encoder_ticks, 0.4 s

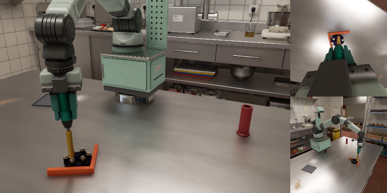R joints -9 58 8 64 -8 60 -16, 607 111 186, -1 0 -100, 56 -83 0, 33. Camera 1084 568 480, -84 -40 -36, -42 91 0
1944,2704,2139,2772,1956,2725,1862,33

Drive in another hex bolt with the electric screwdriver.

1944,2705,2138,2785,1956,2713,1864,0
